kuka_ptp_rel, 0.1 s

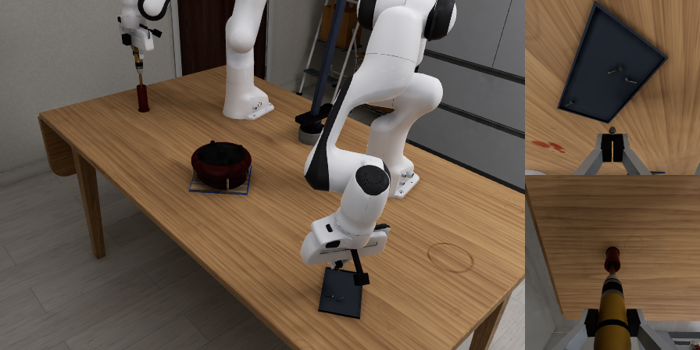R joints -36 -18 -5 153 -2 45 -39, 363 -621 241, 1 -1 -100, -1 100 -1, 30. L joints -30 22 3 131 16 36 -155, 514 571 74, -4 -22 -97, 91 -40 6, 2. Camera 1236 1090 859, -57 -63 -53, -75 66 3

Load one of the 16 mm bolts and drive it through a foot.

R: PTP_REL {A1 0.08, A2 -0.90, A3 0.03, A4 -0.65, A5 -0.02, A6 1.56, A7 0.10}
R: GRIP(0.2)
L: PTP_REL {A1 0.33, A2 -1.00, A3 0.02, A4 0.73, A5 3.11, A6 2.01, A7 6.42}
L: GRIP(0.0)
